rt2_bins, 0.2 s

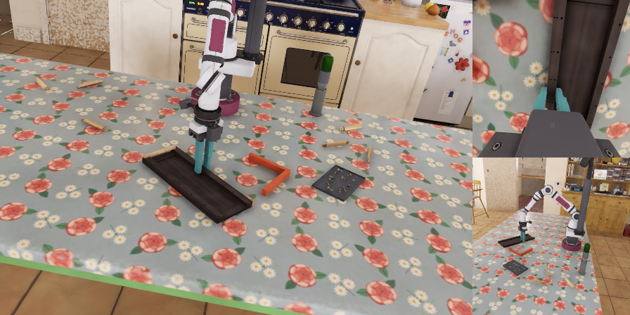R 431 43 20, 0 0 -100, 78 -63 0, 18. Camera 1395 191 644, -86 -6 -51, -13 98 12

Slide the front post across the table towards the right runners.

0 128 127 128 128 128 128 255
